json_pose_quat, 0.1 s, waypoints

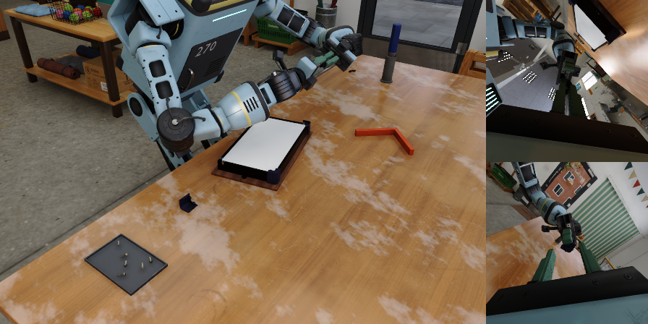R 449 78 185, 0 100 0, 50 0 87, 46. L 452 125 185, 0 -100 0, 87 0 -50, 8. Base. Camera 1006 -1058 645, -50 67 -55, 80 59 0
{"right": {"position": [0.449, 0.078, 0.185], "rotation": [0.180, -0.183, -0.685, -0.682], "gripper": 0.046}, "left": {"position": [0.452, 0.125, 0.185], "rotation": [0.354, 0.352, 0.613, -0.612], "gripper": 0.008}, "base": [0.000, 0.000, 0.000]}

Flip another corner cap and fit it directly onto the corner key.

{"right": {"position": [0.449, 0.080, 0.185], "rotation": [0.182, -0.183, -0.686, -0.680]}, "left": {"position": [0.452, 0.126, 0.185], "gripper": 0.006}}
